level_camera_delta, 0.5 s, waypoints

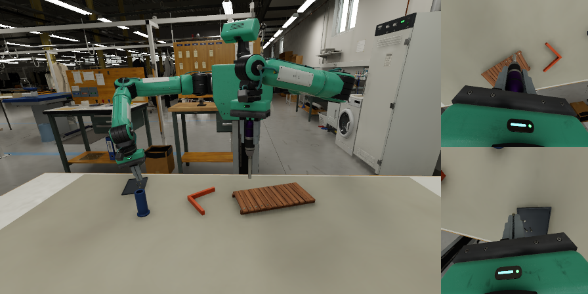R -379 435 855, 18 98 3, -95 18 -24, 2. L 84 204 638, 0 100 0, -87 0 50, 29. Base. Camera 515, -1 33 94, 100 4 0

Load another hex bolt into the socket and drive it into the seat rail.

R608492440489465465501 L514487458500469500471 B500500500
